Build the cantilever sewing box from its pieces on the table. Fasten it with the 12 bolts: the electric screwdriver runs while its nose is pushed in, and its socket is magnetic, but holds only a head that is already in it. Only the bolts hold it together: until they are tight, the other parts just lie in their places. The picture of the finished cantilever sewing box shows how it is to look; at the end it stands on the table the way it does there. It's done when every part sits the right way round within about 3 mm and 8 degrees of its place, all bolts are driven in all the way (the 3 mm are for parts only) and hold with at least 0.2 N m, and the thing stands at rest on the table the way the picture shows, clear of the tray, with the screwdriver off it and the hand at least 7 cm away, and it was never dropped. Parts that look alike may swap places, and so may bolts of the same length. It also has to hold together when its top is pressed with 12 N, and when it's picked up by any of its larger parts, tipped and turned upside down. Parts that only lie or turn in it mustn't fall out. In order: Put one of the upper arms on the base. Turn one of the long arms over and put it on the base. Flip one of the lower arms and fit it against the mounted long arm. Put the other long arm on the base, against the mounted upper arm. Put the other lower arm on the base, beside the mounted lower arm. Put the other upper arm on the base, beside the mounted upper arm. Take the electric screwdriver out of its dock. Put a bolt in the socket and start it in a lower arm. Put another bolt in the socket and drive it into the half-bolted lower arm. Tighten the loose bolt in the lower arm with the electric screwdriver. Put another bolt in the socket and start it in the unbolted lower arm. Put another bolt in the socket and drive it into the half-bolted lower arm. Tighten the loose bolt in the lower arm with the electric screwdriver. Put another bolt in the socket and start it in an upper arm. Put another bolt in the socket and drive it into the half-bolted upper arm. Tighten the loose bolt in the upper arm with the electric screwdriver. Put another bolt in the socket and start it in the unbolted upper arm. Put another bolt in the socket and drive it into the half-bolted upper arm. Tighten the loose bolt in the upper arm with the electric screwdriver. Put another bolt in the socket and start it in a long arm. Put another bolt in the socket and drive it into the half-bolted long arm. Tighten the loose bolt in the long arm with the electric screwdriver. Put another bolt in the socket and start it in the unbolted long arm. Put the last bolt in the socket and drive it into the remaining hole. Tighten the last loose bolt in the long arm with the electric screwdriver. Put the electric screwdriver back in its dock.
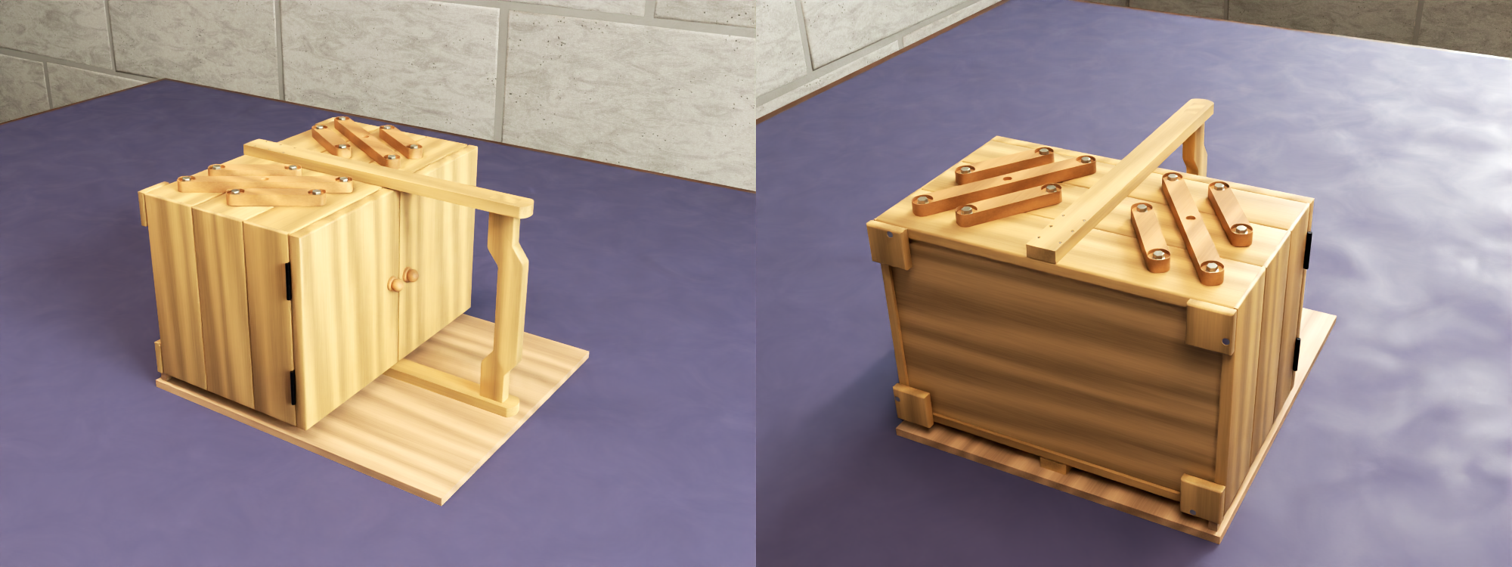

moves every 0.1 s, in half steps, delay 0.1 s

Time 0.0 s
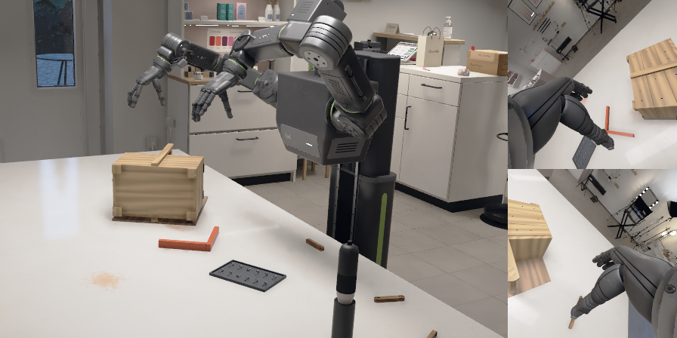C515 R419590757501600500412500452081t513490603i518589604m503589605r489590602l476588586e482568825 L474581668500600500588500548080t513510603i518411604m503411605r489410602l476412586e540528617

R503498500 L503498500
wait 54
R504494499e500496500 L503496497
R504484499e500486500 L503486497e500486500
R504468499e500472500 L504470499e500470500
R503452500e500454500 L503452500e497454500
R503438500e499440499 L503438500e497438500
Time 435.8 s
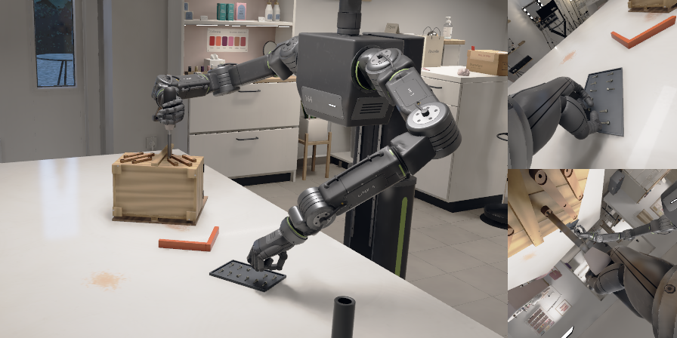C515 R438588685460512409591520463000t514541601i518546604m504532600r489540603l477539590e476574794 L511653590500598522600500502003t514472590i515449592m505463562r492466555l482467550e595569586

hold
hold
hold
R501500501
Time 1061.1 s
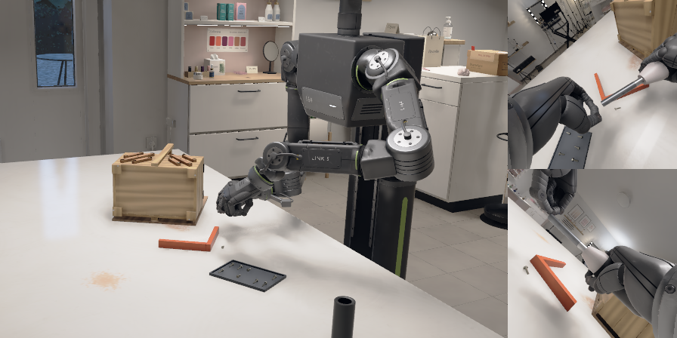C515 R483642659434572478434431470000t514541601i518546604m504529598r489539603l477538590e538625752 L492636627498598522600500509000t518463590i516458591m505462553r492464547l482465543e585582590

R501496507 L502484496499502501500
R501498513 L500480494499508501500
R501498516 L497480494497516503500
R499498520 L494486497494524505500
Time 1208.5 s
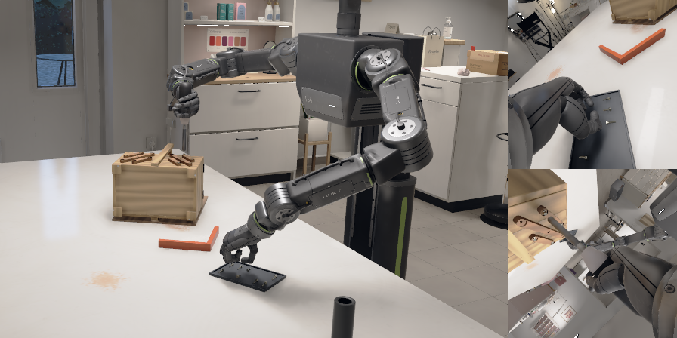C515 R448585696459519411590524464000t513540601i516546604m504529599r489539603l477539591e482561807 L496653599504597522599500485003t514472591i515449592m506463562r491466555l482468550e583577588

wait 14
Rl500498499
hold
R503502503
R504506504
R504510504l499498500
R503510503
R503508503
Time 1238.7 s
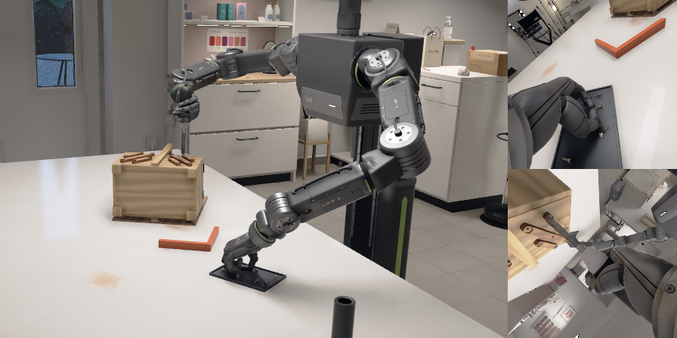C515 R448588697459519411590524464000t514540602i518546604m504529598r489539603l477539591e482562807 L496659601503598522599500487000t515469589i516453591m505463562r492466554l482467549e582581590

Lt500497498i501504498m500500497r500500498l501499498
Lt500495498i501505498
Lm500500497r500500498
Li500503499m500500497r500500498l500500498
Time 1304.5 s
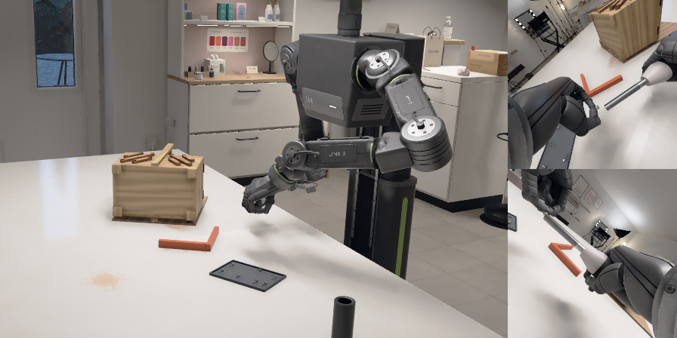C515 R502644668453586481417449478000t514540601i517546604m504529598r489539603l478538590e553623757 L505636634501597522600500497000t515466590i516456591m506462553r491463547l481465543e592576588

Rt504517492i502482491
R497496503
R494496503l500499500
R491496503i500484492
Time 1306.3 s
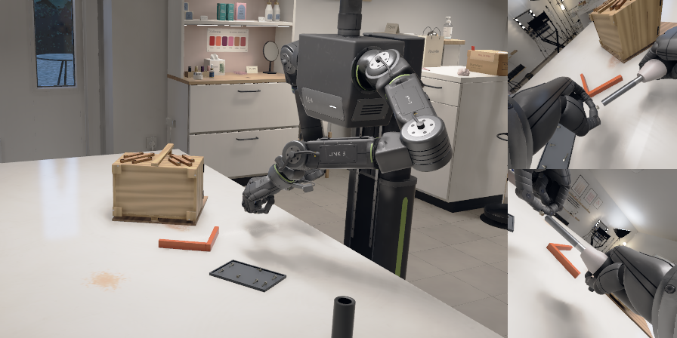C515 R500643667453586481417449478000t514540602i519545604m504529598r489539603l477539590e552623756 L505636634501597522600500497000t515466590i516456591m506462553r491463547l481465543e592576588

Ri497487494
Rt502516493i495490496
Ri497487494
Ri501483492l500499500
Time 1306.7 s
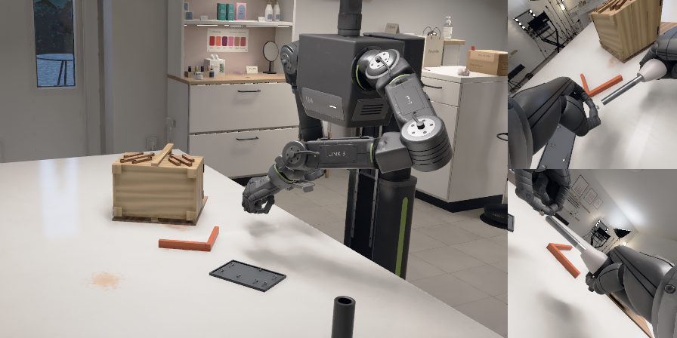C515 R500643667453586481417449478000t514540602i518546604m504529598r489539603l477539590e552623756 L505636634501597522600500497000t515466590i516456591m506462553r491463547l481465543e592576588

Ri498484492
Ri496487494
Ri498486493l501498499
hold
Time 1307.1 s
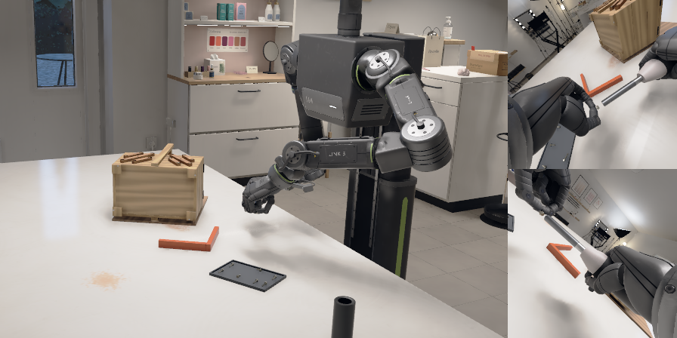C515 R500643667453586481417449478000t513539602i516546604m504529598r489539603l477539591e552623756 L505636634501597522600500497000t515466590i516456591m506462553r491463547l481465543e592576588

Rt504517492i501484492
Ri502483492l500499500
hold
hold
Rt503517492
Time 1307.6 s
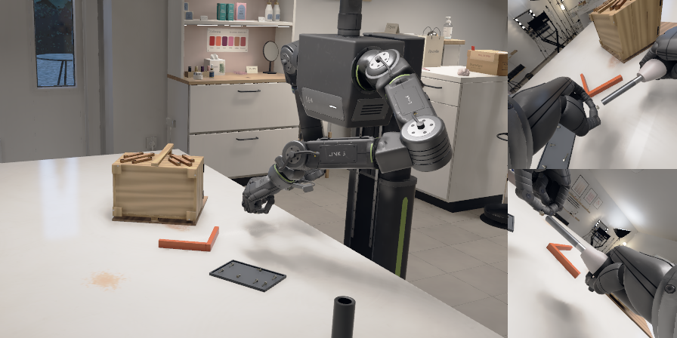C515 R500643667453586481417449478000t514540602i517546604m504529598r489539603l476539591e552623756 L505636634501597522600500497000t515466590i516456591m506462553r491463547l481465543e592576588

Ri500484493
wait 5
Rl501498499
hold
hold
Ri500484492
hold
Rl500499500
Ri501483492
hold
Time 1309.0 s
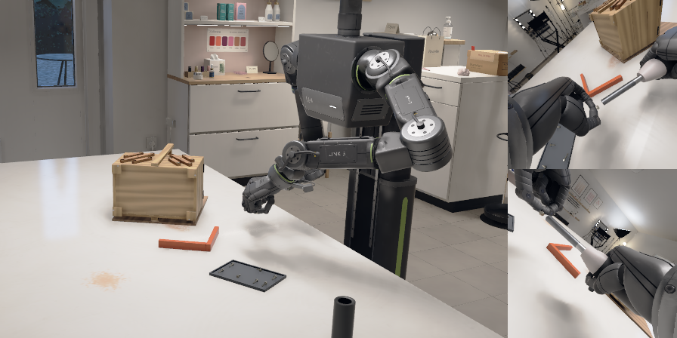C515 R500643667453586481417449478000t514540602i515546604m504529598r489539603l477539591e552623756 L505636634501597522600500497000t515466590i516456591m506462553r491463547l481465543e592576588

hold
Ri499485493
hold
hold
hold
hold
Rt502517492
hold
hold
hold
hold
hold
hold
Rl501498499
hold
hold
hold
Rl500499500
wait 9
Rm500501500
hold
hold
Rl501498499
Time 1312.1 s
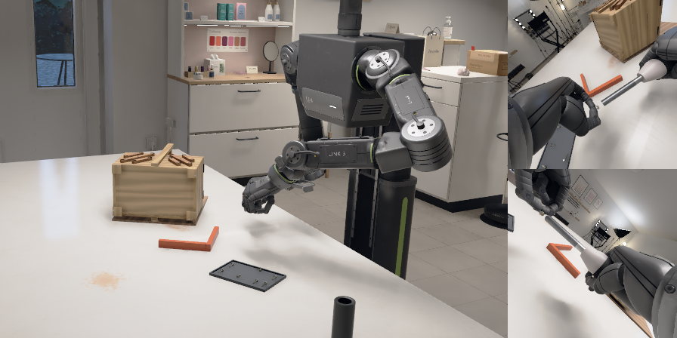C515 R500643667453586481417449478000t514540602i518546604m504530598r489539603l477539590e552623756 L505636634501597522600500497000t515466590i516456591m506462553r491463547l481465543e592576588

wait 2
Ri499484492
Rl500499500
Rt503516493i499485493
Rm500500501
hold
Rt503517492i501483492
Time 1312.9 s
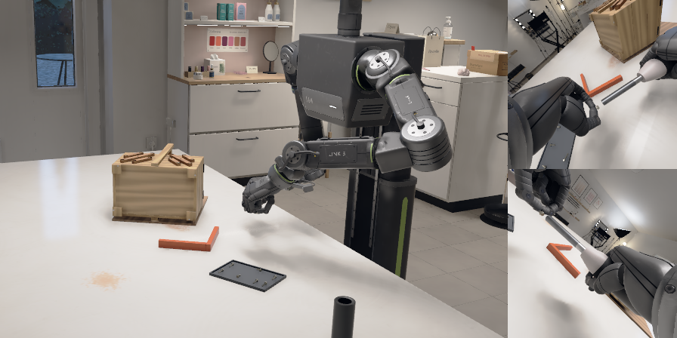C515 R500643667453586481417449478000t514539602i516546604m504529599r489539603l477539591e552623756 L505636634501597522600500497000t515466590i516456591m506462553r491463547l481465543e592576588

hold
hold
hold
hold
hold
hold
Rl500498499
hold
hold
Rl499499500
Rt502517492
hold
hold
hold
Rm500500499
hold
hold
hold
Rm500500501
hold
hold
hold
hold
hold
hold
hold
hold
hold
hold
hold
hold
hold
hold
Ri501484492
hold
Rm500499499
hold
hold
hold
Rl500498499
hold
hold
hold
hold
hold
hold
hold
Rl499499500
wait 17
Rm500500501
hold
hold
hold
Ri501485493m500500499
hold
hold
hold
hold
Rt502517492
hold
hold
hold
Rl500498499
hold
hold
hold
hold
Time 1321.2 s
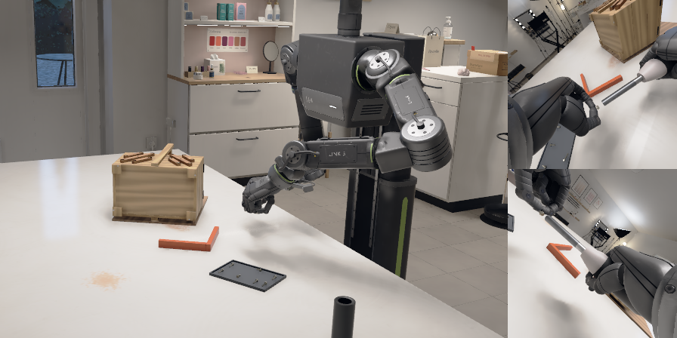C515 R500643667453586481417449478000t513540602i516546604m504530599r489539603l476540591e552623756 L505636634501597522600500497000t515466590i516456591m506462553r491463547l481465543e592576588

hold
Rl499499500
hold
hold
hold
hold
Rt502518491
hold
Rm500500501
Rt502517492
hold
hold
hold
hold
hold
Rm500500499
hold
hold
hold
hold
Rm500500501
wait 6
R501498501
R501498499
R502498493
R500498492
R500498492
R502496493
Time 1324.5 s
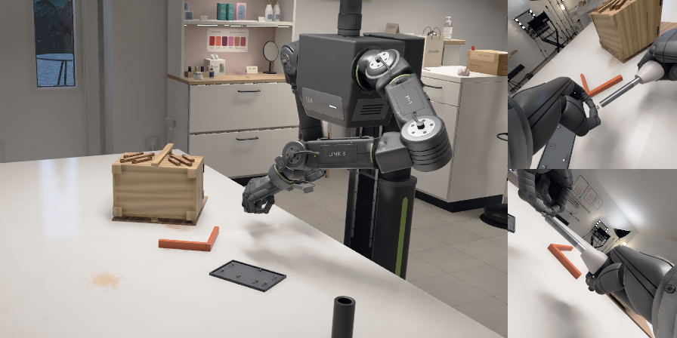C515 R500643666453586481417449478000t513540602i516546604m504530599r489539603l476540591e552623755 L505636634501597522600500497000t515466590i516456591m506462553r491463547l481465543e592576588

R502496493m500499499
R502498493
R502498493
R500498492
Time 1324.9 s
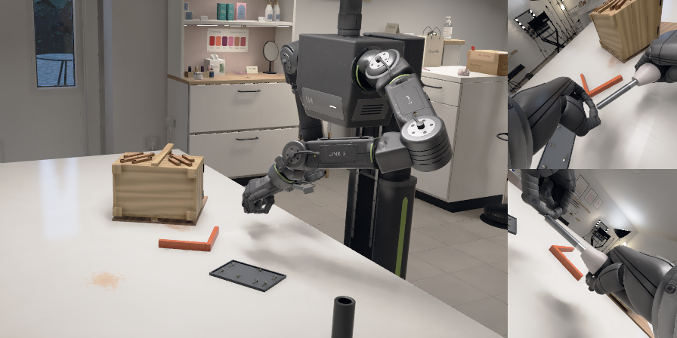C515 R500643664453586482417449478000t513540602i516546604m504529598r489539603l476540591e552623753 L505636634501598522600500497000t515466590i516456591m506462553r491463547l481465543e592576588

R500496492e488502490
Lt503483488
hold
hold
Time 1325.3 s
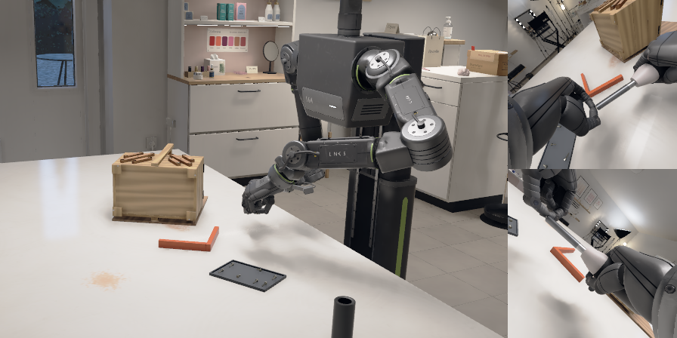C515 R500643663453586481417449478000t513540602i516546604m504529598r489539603l476540591e551624753 L505635634501598522600500497000t515466590i516455592m506462553r491463547l481465543e592576588

R503498503t503517492
hold
R501498504
hold
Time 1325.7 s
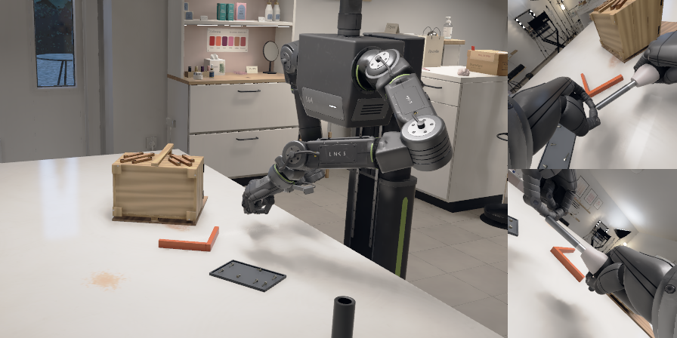C515 R500644664453586481417449478000t513540602i516546604m504529598r489539603l476540591e550624753 L505635634501598522600500497000t514466590i516455592m506462553r491463547l481465543e592576588

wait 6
Lt504483488
hold
R500496497
R500496494
R500496492e489502486
R500496492
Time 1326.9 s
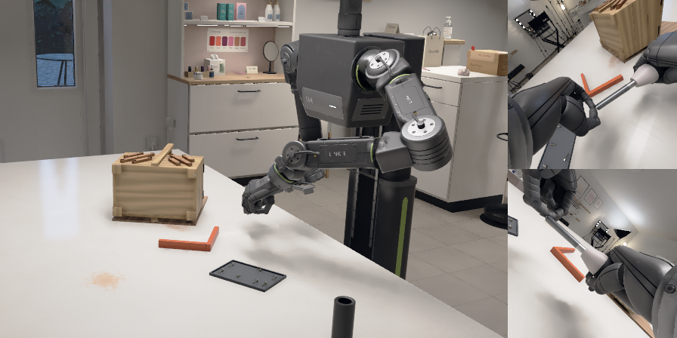C515 R500643663453586481417449478000t513540602i516546604m504529598r489539603l476540591e550624752 L505635634501598522600500497000t514466590i516455592m506462553r491463547l481465543e592576588

hold
R500496494
hold
hold
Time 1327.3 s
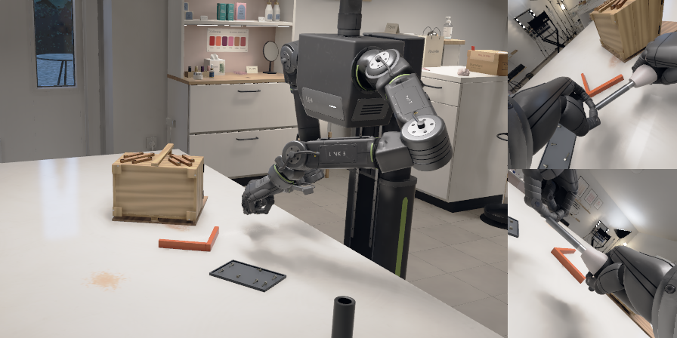C515 R500643662453586481417449478000t513540602i516546604m504529598r489539603l476540591e549624752 L505635634501598522600500497000t515466590i516456591m506462553r491463547l481465543e592575588

hold
Rt503518491
R501496499501502499500m500500501
hold
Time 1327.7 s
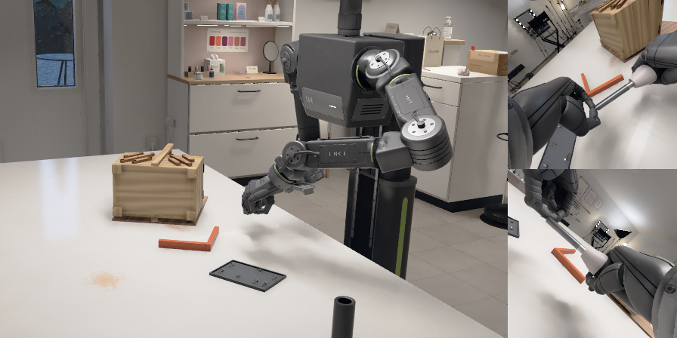C515 R500643662453586481417449478000t513540602i516546604m504530599r489539603l476540591e549624752 L505635634501598522600500497000t515466590i516456591m506462553r491463547l481465543e592575588

R501496501
R501498504t503517492
R501498507m500500499
R501498510
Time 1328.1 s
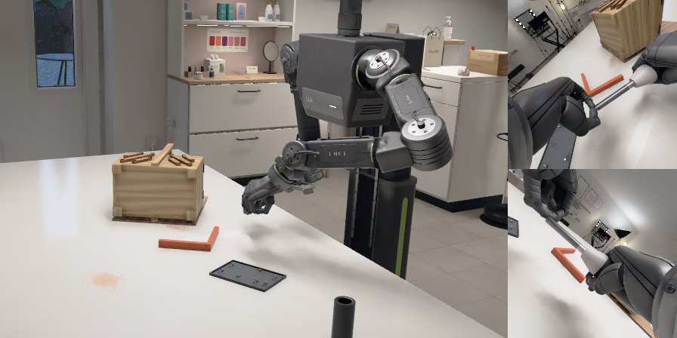C515 R500643663453586481417449478000t513540602i516546604m504530599r489539603l476540591e549624752 L505635634501598522600500497000t515466590i516456591m506462553r491463547l481465543e592575588

R503496509i501486494
Rl501498499
Rt502517492i499488495
Rt500516493i495496499
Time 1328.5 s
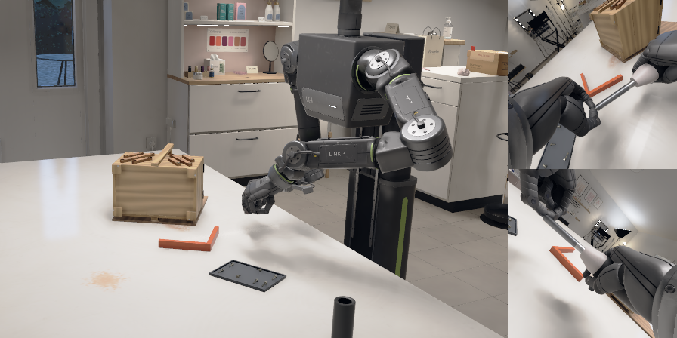C515 R500643664453586481416450479000t515540601i522545603m504530598r489539603l477539590e549624753 L505636634501598522600500497000t515466590i516456591m506462553r491463547l481465543e593576588

Ri495495499m500502503l499499500
R501496501500500500500i497489496l498499500
Ri498485493m500501501
Rm500499499
hold
Ri500486494
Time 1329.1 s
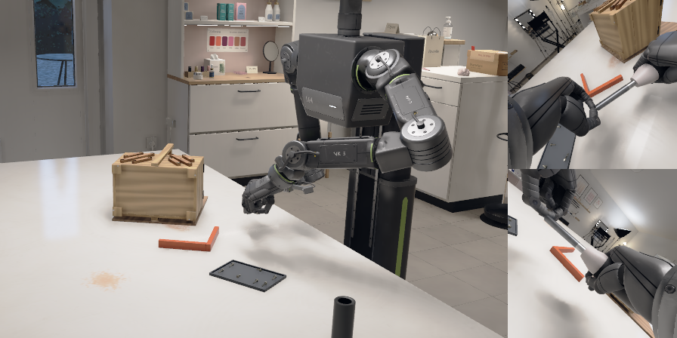C515 R500643664453586481416450478000t513540601i517547604m504530600r489539603l476540591e549624753 L505635634501598522600500497000t515466590i516456591m506462553r491463547l481465543e592576588

hold
Rl500498500
Ri497490496l501498500
Ri496491497 Lt505482487
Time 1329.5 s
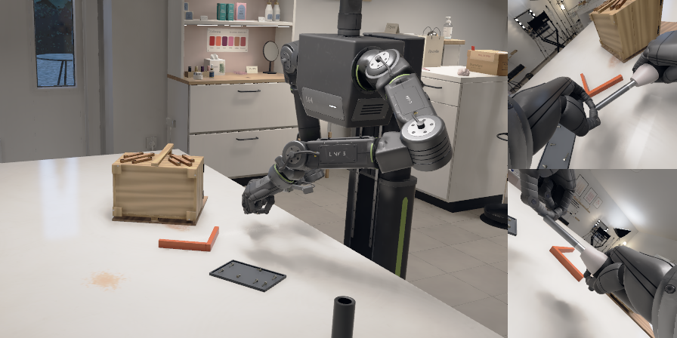C515 R500643664453586481416450479000t514540601i520546604m504530600r489539603l476540591e549624753 L505636634501598522600500497000t515466590i516456591m506462553r491463547l481465543e592576588

Ri497490496m500499499l501497499
Rt501515493i498487494
Ri499486493
Ri498487494
Ri498488495l502498499 Li504515489
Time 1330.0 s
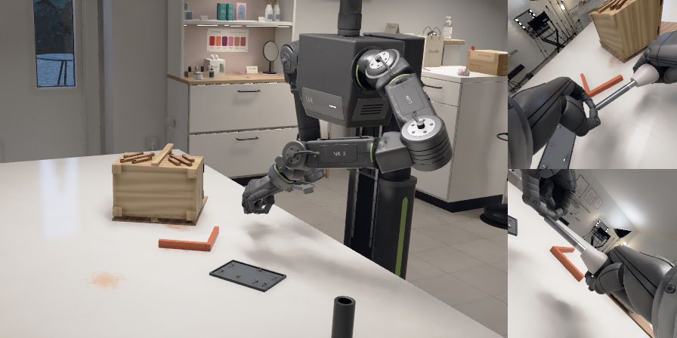C515 R500643664453586481416450478000t513540601i520545603m504530599r489539603l476540591e549624753 L505635634501598522600500497000t515466590i516456591m506462553r491463547l481465543e592576588

Ri498489496
Rt502515493i499487494
Ri498487494m500499499
hold
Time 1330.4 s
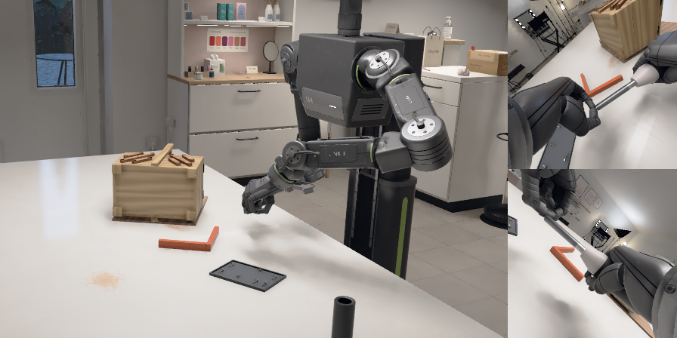C515 R500643664453586481416450478000t513540601i518546604m504530599r489539603l477539590e549624753 L505635634501598522600500497000t515466590i516456591m506462553r491463547l481465543e592576588

hold
Ri500486494
hold
Ri498488495
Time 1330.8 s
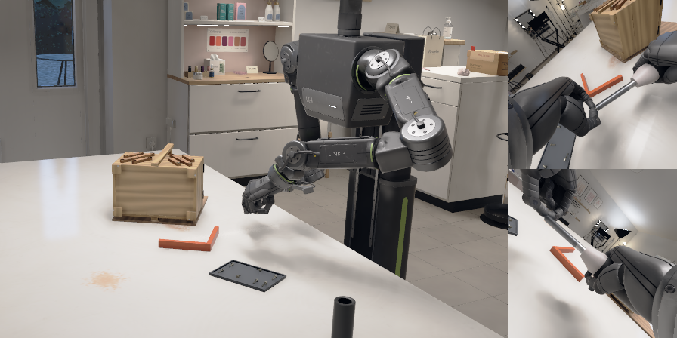C515 R500643664453586481416450478000t514540601i522544603m504530599r489539603l477539590e549624753 L505636634501598522600500497000t515466590i516456591m506462553r491463547l481465543e592576588

Ri495493497m500498499l502499500
Ri495492497m500502502l502498499
Rt502515494i497488495
Ri498487494
